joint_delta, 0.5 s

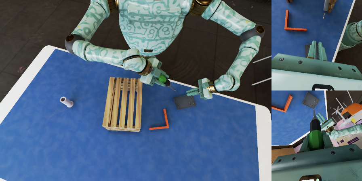R joints 87 28 -76 103 113 -62 28, 466 58 359, 6 76 -65, -87 35 34, 34. L joints 78 64 -90 96 -81 69 -94, 453 250 183, -3 -62 -78, -100 5 0, 7. Torso joints 358. Base. Camera 766 -79 910, -40 0 -92, -4 100 2

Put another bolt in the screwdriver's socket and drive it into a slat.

R597638482624591377564490 L556404419422412601343501 T499 B500500500
